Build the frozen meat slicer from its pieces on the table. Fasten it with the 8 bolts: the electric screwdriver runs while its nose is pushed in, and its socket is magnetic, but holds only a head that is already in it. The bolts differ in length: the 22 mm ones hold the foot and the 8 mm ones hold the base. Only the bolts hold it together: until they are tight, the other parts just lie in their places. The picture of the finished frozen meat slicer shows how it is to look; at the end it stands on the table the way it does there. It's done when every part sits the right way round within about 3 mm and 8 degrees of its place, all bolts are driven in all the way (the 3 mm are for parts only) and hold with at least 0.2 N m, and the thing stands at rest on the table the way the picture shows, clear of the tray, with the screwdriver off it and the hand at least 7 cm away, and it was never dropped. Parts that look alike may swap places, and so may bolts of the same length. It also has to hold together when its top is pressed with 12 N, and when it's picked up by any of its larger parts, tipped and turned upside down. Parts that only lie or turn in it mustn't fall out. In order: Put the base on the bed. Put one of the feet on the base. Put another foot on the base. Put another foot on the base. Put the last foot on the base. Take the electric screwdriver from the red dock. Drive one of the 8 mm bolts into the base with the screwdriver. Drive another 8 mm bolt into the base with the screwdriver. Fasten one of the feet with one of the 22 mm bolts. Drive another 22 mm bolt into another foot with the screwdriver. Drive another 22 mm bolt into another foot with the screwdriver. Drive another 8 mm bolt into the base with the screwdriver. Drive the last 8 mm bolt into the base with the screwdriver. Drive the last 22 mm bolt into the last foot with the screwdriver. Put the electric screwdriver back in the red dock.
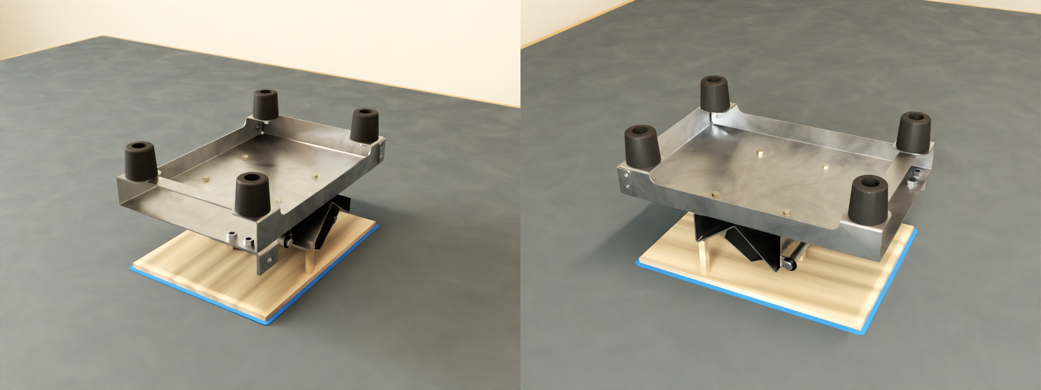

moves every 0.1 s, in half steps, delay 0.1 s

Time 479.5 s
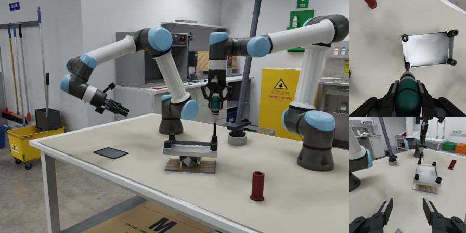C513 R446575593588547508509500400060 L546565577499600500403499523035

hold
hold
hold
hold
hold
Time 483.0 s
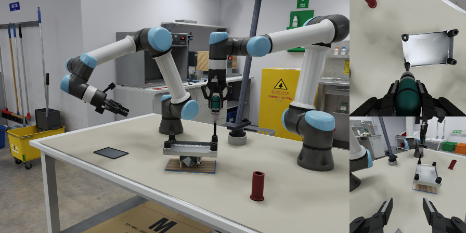C513 R446575593588547508509500400060 L546565578499600500403499523035

hold
L502510502
hold
hold
hold
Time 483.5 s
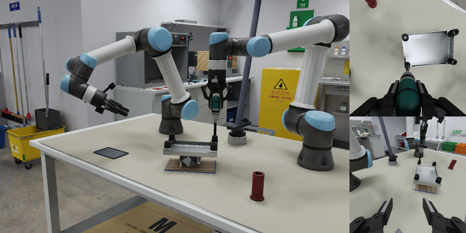C513 R446575593588547508509500400060 L546565578499600500403499523035

hold
hold
hold
hold
hold
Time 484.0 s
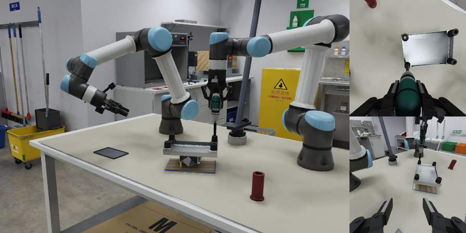C513 R446575593588547508509500400060 L546565578499600500403499523035

hold
hold
hold
hold
hold
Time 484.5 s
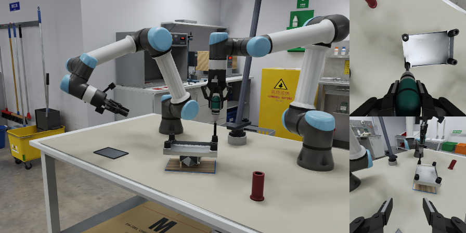C513 R446575593588547508509500400060 L546565578499600500403499523035

hold
hold
hold
hold
hold
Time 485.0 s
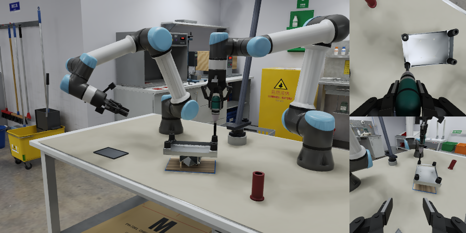C513 R446575593588547508509500400060 L546565578499600500403499523035

hold
hold
hold
hold
L500502500
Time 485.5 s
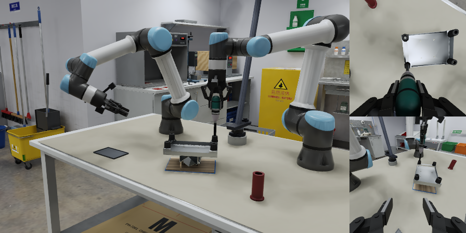C513 R446575593588547508509500400060 L546565578499600500403499523035

L500490500
L500490500
L500496500
hold
L500500500
